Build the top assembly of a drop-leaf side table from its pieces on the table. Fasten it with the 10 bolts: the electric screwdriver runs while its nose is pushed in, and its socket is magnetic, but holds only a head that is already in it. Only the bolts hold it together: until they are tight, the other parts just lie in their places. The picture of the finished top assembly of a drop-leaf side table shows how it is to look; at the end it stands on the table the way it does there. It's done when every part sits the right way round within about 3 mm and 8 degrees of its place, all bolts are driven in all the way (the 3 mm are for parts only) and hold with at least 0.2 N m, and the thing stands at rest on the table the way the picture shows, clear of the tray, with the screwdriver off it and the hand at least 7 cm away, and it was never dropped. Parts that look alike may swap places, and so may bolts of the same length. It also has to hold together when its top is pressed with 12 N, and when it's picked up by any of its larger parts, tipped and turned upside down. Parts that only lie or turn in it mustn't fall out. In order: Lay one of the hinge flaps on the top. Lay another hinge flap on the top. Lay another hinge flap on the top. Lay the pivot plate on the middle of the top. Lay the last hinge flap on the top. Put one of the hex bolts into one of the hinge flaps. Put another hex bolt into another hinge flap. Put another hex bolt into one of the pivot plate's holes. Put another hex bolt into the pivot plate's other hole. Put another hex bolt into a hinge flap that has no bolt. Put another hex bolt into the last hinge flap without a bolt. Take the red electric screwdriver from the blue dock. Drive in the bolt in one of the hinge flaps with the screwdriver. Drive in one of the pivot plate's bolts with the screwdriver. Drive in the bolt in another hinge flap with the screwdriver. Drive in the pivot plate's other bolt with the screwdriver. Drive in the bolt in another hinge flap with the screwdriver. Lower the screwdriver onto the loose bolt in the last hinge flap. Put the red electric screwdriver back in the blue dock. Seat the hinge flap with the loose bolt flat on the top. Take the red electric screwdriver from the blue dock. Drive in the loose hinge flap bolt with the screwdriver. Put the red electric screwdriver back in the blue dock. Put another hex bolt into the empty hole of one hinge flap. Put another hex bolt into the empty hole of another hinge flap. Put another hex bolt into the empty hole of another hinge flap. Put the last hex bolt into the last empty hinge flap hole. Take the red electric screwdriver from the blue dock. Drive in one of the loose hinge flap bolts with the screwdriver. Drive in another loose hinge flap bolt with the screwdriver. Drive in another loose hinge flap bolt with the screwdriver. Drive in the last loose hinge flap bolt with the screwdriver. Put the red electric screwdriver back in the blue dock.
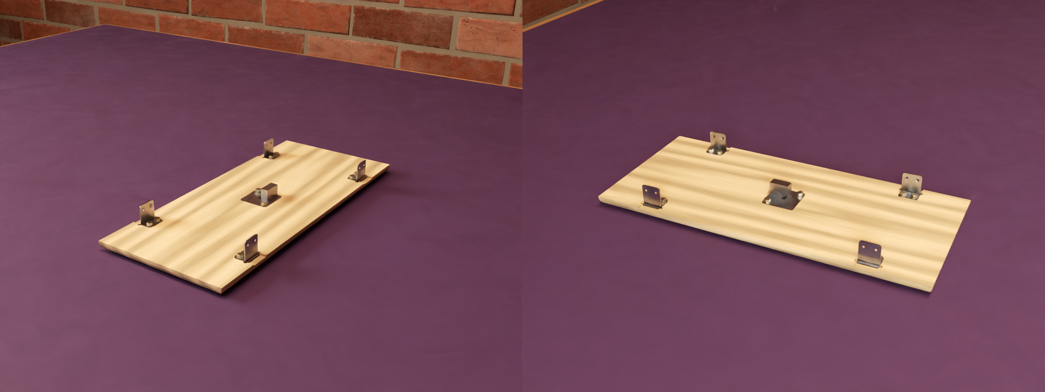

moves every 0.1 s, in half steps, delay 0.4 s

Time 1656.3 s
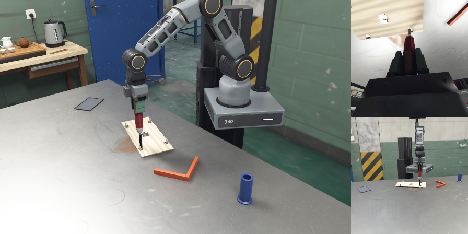C526 R462624521500600500546500411029e527533555

hold
R500518500
hold
R500518500
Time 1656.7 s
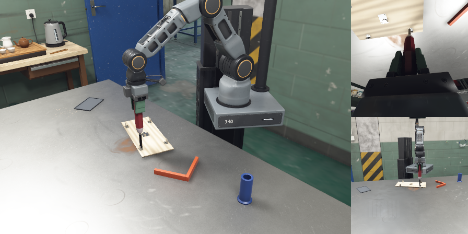C526 R462625520500600500546500411029e527533555

hold
R500518500
hold
R503518500
